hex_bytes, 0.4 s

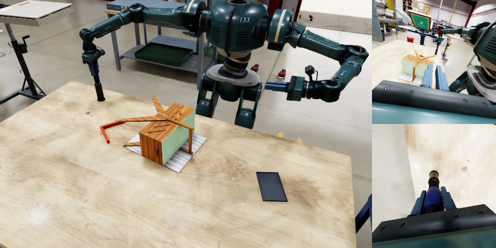R -511 675 1351, 1 100 0, -22 0 -97, 35. L 320 483 870, -90 13 42, 42 0 91, 9. Base. Camera 860, 1 61 79, 100 -1 0

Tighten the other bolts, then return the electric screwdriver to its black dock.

8037FF84B800800800FD6800800800800800800E9B800800800
